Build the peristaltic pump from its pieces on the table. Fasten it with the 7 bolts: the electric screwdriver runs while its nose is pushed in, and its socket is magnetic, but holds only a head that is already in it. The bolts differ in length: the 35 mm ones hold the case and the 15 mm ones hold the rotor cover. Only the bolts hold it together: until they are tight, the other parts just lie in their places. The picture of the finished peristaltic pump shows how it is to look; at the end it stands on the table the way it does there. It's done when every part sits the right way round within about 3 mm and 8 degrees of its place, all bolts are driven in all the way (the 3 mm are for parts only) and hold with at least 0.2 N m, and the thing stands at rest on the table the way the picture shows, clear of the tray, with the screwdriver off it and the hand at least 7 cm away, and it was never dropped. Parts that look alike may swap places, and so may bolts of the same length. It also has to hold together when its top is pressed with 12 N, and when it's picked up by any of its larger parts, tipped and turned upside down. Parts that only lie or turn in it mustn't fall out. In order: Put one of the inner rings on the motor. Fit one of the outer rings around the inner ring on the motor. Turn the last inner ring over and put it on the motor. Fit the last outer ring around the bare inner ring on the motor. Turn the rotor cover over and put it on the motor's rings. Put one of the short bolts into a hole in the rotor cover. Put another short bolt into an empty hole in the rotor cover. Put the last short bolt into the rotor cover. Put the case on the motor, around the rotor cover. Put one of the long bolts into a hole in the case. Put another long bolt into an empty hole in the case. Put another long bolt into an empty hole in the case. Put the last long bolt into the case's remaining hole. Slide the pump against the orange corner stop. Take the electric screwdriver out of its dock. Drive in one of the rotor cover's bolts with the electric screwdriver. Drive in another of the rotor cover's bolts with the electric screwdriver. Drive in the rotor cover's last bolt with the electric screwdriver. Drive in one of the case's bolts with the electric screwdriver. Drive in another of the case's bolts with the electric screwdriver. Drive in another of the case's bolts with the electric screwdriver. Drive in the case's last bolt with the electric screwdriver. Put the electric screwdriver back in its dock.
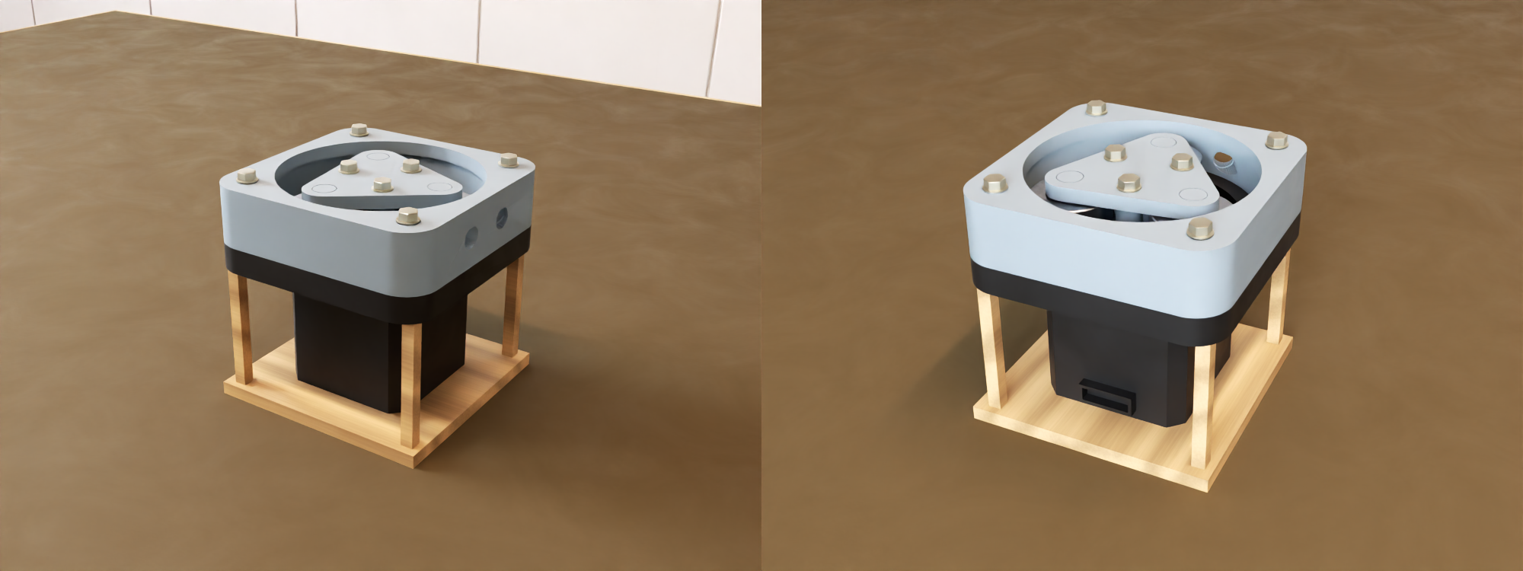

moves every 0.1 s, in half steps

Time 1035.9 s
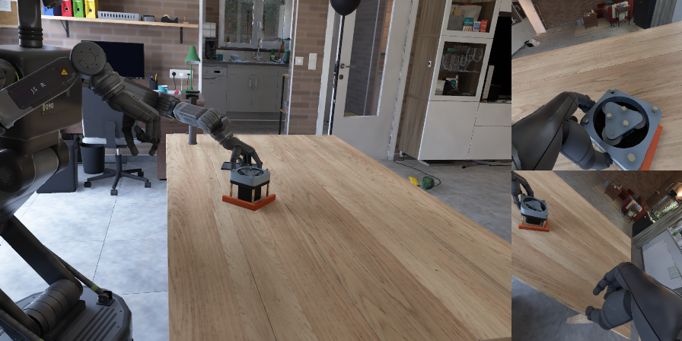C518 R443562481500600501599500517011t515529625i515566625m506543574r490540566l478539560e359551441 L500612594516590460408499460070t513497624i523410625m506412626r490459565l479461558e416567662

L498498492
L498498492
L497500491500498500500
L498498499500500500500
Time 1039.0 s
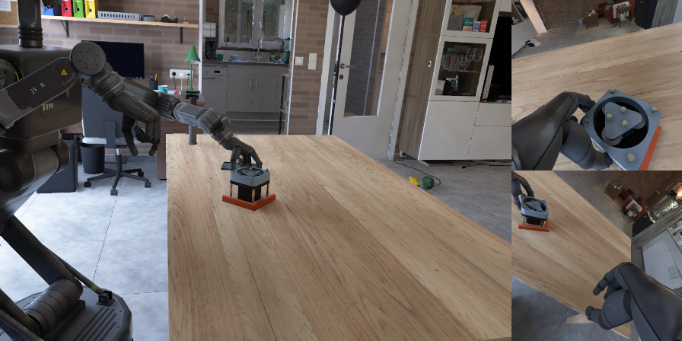C518 R443562481500600501599500517011t515529625i515566625m506543574r490540566l478539560e359551441 L500612594516590461409499459071t513497624i523411625m506412626r490459565l479461558e416567661

hold
hold
hold
hold
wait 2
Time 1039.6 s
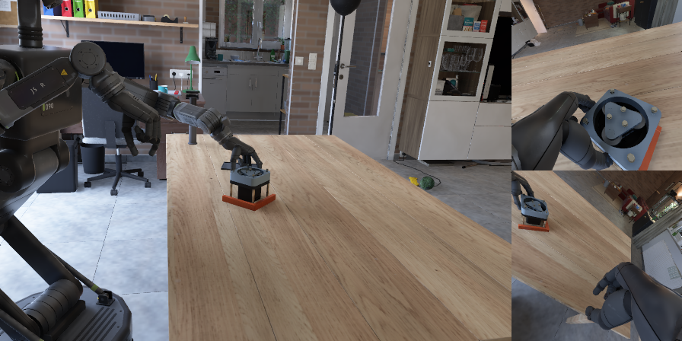C518 R443562481500600501599500517011t515529625i515566625m506543574r490540566l478539560e359551441 L500612594516590461409499459071t513497624i523411625m506412626r490459565l479461558e416567661

hold
hold
hold
hold
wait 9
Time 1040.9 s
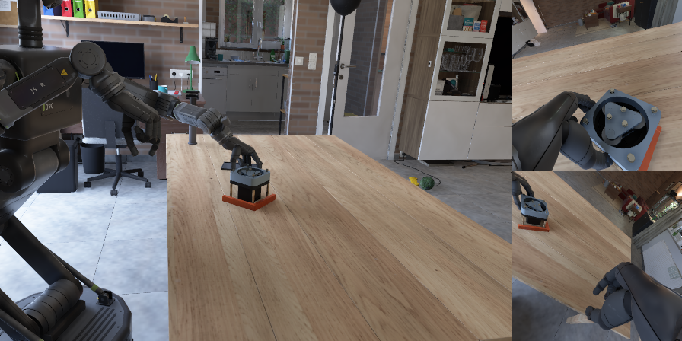C518 R443562481500600501599500517011t515529625i515566625m506543574r490540566l478539560e359551441 L500612594517590461409499459071t513497624i523411625m506412626r490459565l479461558e416567661

hold
hold
hold
hold
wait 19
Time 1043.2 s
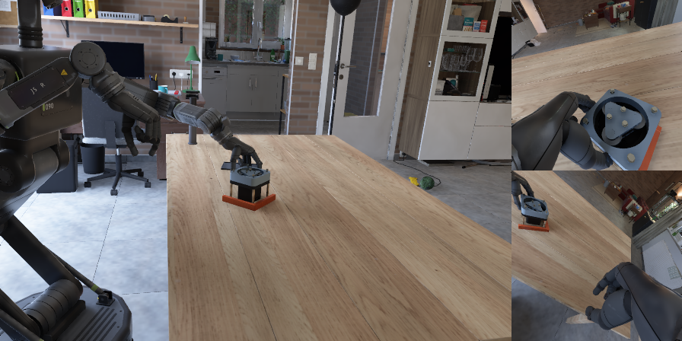C518 R443562481500600501599500517011t515529625i515566625m506543574r490540566l478539560e359551441 L500612594517590461409499459071t513497624i523411625m506412626r490459565l479461558e416567661

hold
hold
hold
hold
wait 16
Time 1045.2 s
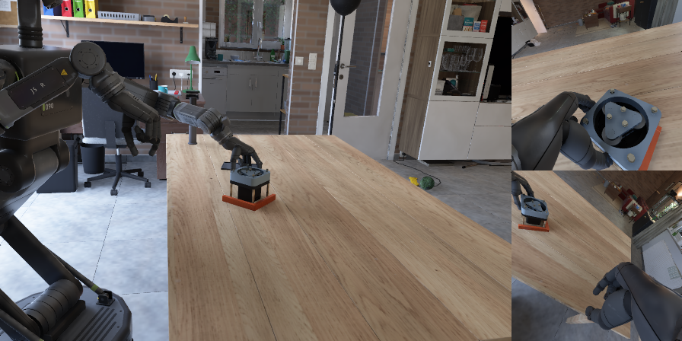C518 R443562481500600501599500517011t515529625i515566625m506543574r490540566l478539560e359551441 L500612594516590461409499459071t513497624i523411625m506412626r490459565l479461558e416567661

hold
hold
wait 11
L498500499
L499500497500498500500
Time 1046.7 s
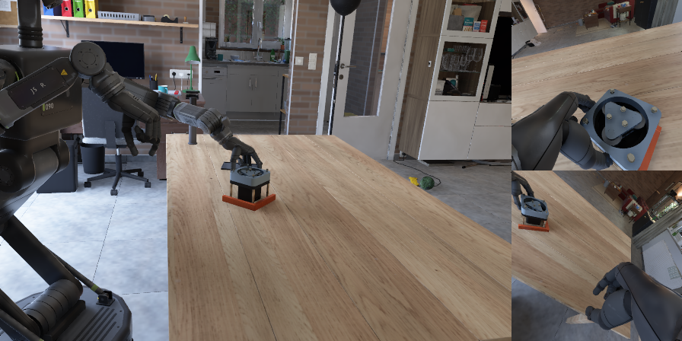C518 R443562481500600501599500517011t515529625i515566625m506543574r490540566l478539560e359551441 L500612594517590461409499459071t513497624i523410625m506413626r490459565l479461558e416567661

L499498494
L500498493
L501498491
L501498488
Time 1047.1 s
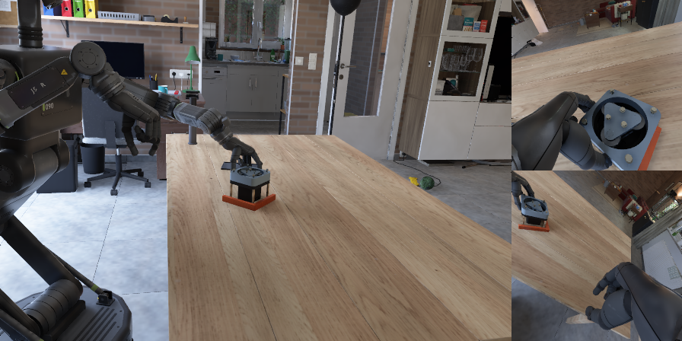C518 R443562481500600501599500517011t515529625i515566625m506543574r490540566l478539560e359551441 L500612593517590461409499458072t511498624i523410625m506413626r490459565l479461558e416567660

L499498487t505497501
L498500489500498500500t504496501
L498500492
L498498492
